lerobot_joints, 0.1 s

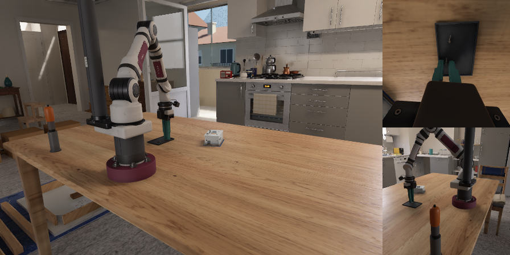R joints -25 41 112 -8 32 -157, 339 159 20, 0 0 -100, 10 99 0, 10. Camera -507 -701 372, 74 62 -25, 63 -77 -3
{"j1.pos": -25.2, "j2.pos": 40.7, "j3.pos": 111.7, "j4.pos": -8.5, "j5.pos": 31.9, "j6.pos": -156.7, "grip.pos": 13}

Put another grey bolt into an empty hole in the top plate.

{"j1.pos": -25.3, "j2.pos": 41.5, "j3.pos": 111.7, "j4.pos": -8.3, "j5.pos": 31.0, "j6.pos": -156.4, "grip.pos": 13}
